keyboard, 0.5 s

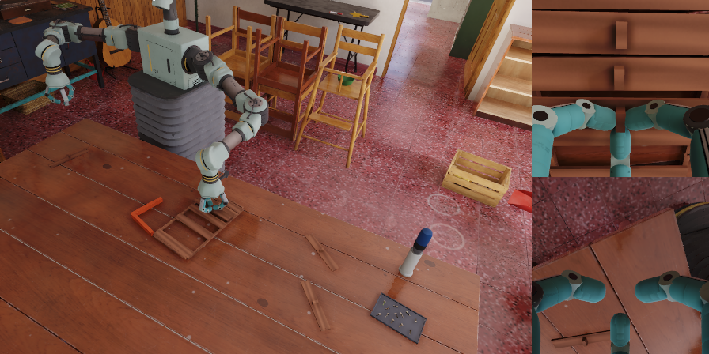R -867 857 1478, 0 100 0, 99 0 16, 30, tips 0 -23 133, 20 11 133, -20 11 132. L -130 971 960, 2 100 0, 100 -2 -8, 7, tips 0 12 133, 11 -6 133, -9 -6 133. Base. Camera 997, 5 64 77, 100 -8 0

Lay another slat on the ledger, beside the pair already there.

R> x1 L> f8 l1 thumb 0 3 2 index 4 -4 3
